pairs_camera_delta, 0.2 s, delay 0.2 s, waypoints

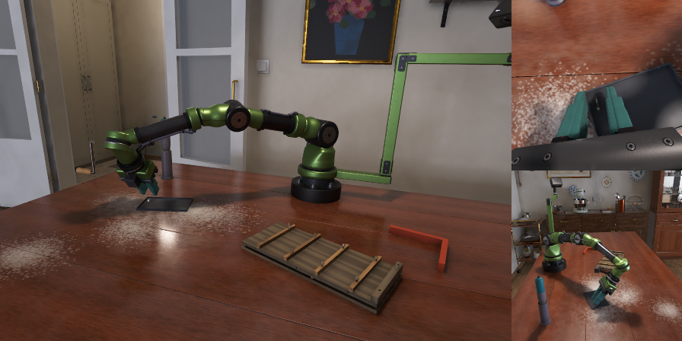R -328 59 958, 8 60 80, 98 8 -16, 28. Camera 371, 3 -96 -27

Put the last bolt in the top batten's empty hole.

position x=-1 y=+4 z=+1 rotation rx=-0.3 ry=-0.3 rz=-0.2 grip=-15
